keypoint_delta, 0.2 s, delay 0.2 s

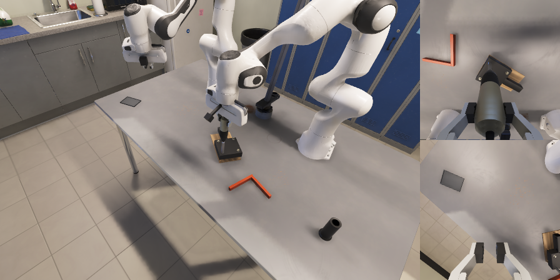R -304 509 1065, 0 97 26, 100 0 -2, 17. L 72 585 725, 0 100 -1, -69 1 72, 36. Camera 841, 1 69 72, 100 -2 0

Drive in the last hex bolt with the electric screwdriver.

R500500500 L501493501526501474476501527
